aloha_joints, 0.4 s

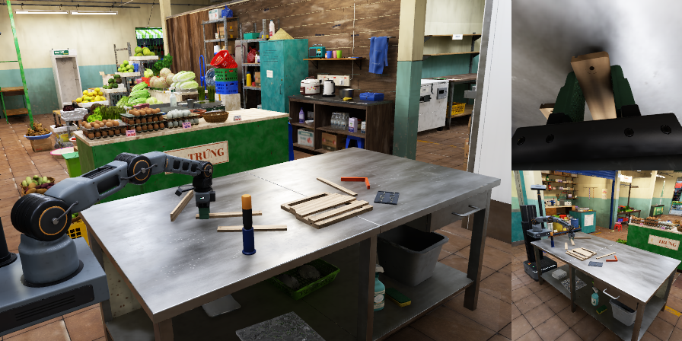R joints -23 74 38 0 69 53, 646 245 795, -1 -1 -100, 51 86 -1, 33. Torso joints 455. Base. Camera -3 -1160 1415, 52 81 -28, 83 -55 -4
[-0.395, 1.288, 0.659, 0.006, 1.203, 0.932, 0.35, 0.455, 0.000, 0.000, 0.000]

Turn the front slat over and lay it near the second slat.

[-0.402, 1.393, 0.522, 0.004, 1.230, 1.009, 0.00, 0.455, 0.000, 0.000, 0.000]
